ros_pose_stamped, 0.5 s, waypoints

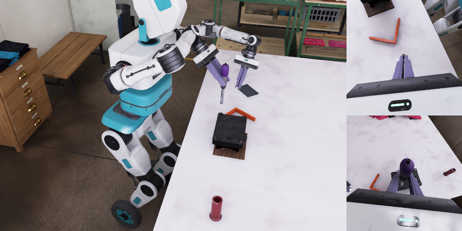R 432 43 1079, 70 -5 -71, -8 -100 0, 29. L 402 374 858, -9 -42 -90, -100 2 9, 4. Base. Camera 853 -1211 1883, -38 70 -61, 88 48 0
right_pose: {position: {x: 0.4323, y: 0.0426, z: 1.0793}, orientation: {x: 0.923, y: -0.034, z: 0.382, w: 0.015}}
right_gripper: {position: 0.0290}
left_pose: {position: {x: 0.4024, y: 0.3740, z: 0.8577}, orientation: {x: 0.691, y: -0.689, z: 0.120, w: 0.183}}
left_gripper: {position: 0.0037}
base: {forward: 0.0000, left: 0.0000, turn_left: 0.000}

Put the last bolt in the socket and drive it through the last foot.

right_pose: {position: {x: 0.4229, y: 0.0780, z: 1.0571}, orientation: {x: 0.922, y: -0.040, z: 0.384, w: 0.014}}
right_gripper: {position: 0.0003}
left_pose: {position: {x: 0.4127, y: 0.2277, z: 0.8787}, orientation: {x: 0.621, y: -0.641, z: 0.295, w: 0.341}}
left_gripper: {position: 0.0000}
